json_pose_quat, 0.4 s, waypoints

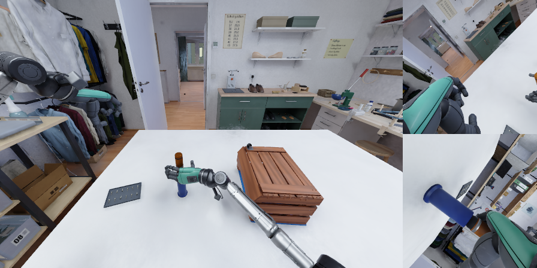R 612 96 885, 89 43 -14, -45 89 -12, 96, tips 15 -12 123, 21 106 124, 4 106 125, -12 107 121, -27 101 104. L 569 307 1138, 17 -5 -98, -95 25 -18, 25, tips 16 -19 107, 16 -75 108, 7 -44 74, -10 -40 66, -21 -39 60. Base. Head 0 23. Camera 146 0 1329, 87 0 -49, 0 -100 0
{"right": {"position": [0.612, 0.096, 0.885], "rotation": [0.646, -0.213, 0.725, 0.106], "gripper": 0.096, "thumb": [0.015, -0.012, 0.123], "index": [0.021, 0.106, 0.124], "middle": [0.004, 0.106, 0.125], "ring": [-0.012, 0.107, 0.121], "little": [-0.027, 0.101, 0.104]}, "left": {"position": [0.569, 0.307, 1.138], "rotation": [0.054, -0.609, 0.788, -0.071], "gripper": 0.025, "thumb": [0.016, -0.019, 0.107], "index": [0.016, -0.075, 0.108], "middle": [0.007, -0.044, 0.074], "ring": [-0.010, -0.040, 0.066], "little": [-0.021, -0.039, 0.060]}, "base": [0.000, 0.000, 0.000], "head": [0.000, 0.400]}

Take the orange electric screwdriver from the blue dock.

{"right": {"position": [0.617, 0.097, 0.885], "rotation": [0.646, -0.213, 0.726, 0.105], "thumb": [0.015, -0.012, 0.122], "middle": [0.004, 0.106, 0.126], "ring": [-0.012, 0.106, 0.121], "little": [-0.028, 0.104, 0.102]}, "left": {"position": [0.568, 0.307, 1.138], "middle": [0.007, -0.044, 0.073]}}
